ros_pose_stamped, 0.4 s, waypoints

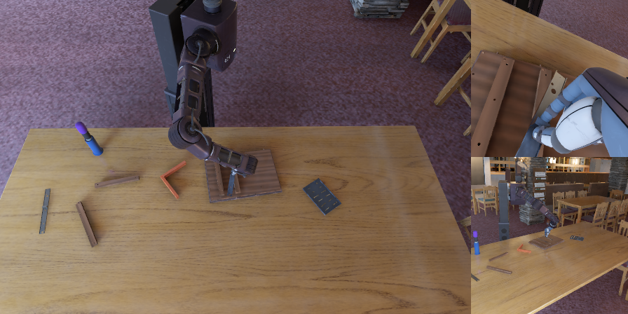R 310 -324 88, -20 -25 -95, -31 93 -18, 0, tips 13 30 104, 13 48 105, 5 36 60, -8 34 53, -18 33 48. Base. Camera 574 -865 1180, -23 47 -85, 89 46 2
pose: {position: {x: 0.3097, y: -0.3245, z: 0.0875}, orientation: {x: 0.146, y: -0.976, z: 0.112, w: 0.118}}
gripper: {position: 0.0000}
thumb: {thumb_x: 0.0126, thumb_y: 0.0296, thumb_z: 0.1043}
index: {index_x: 0.0134, index_y: 0.0476, index_z: 0.1052}
middle: {middle_x: 0.0053, middle_y: 0.0364, middle_z: 0.0601}
ring: {ring_x: -0.0084, ring_y: 0.0345, ring_z: 0.0533}
little: {little_x: -0.0179, little_y: 0.0328, little_z: 0.0483}
base: {forward: 0.0000, left: 0.0000, turn_left: 0.000}

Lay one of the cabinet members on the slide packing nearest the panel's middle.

pose: {position: {x: 0.2970, y: -0.3085, z: 0.0775}, orientation: {x: 0.260, y: -0.964, z: 0.039, w: 0.043}}
thumb: {thumb_x: 0.0134, thumb_y: 0.0319, thumb_z: 0.1043}
index: {index_x: 0.0143, index_y: 0.0448, index_z: 0.1046}
middle: {middle_x: 0.0053, middle_y: 0.0363, middle_z: 0.0600}
ring: {ring_x: -0.0084, ring_y: 0.0346, ring_z: 0.0533}
little: {little_x: -0.0179, little_y: 0.0328, little_z: 0.0493}
base: {forward: -0.0003, left: -0.0001, turn_left: 0.000}
